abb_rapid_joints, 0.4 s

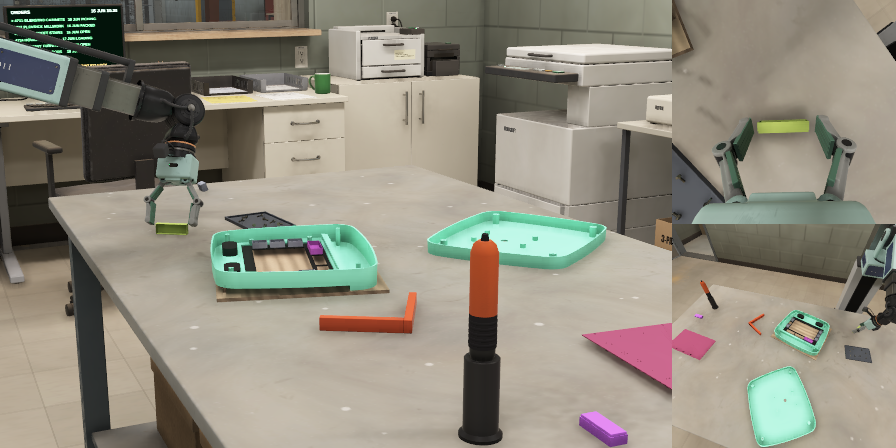R joints 1 72 49 49 -23 -87 -53, 520 -99 26, -26 -36 -90, -82 57 1, 78. Torso joints 675. Base. Camera 70 -1980 473, 38 89 -23, 92 -40 -1
MoveAbsJ [1.3,71.6,49.4,49.3,-22.5,-87.4,-53.0], vmax, fine, tool0;
g_MoveTo 78.0;
Set_torso [675.0];
Set_base [0.0,0.0,0.0];

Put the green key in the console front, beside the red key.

MoveAbsJ [12.8,72.2,20.8,20.6,0.3,-72.2,-68.8], vmax, fine, tool0;
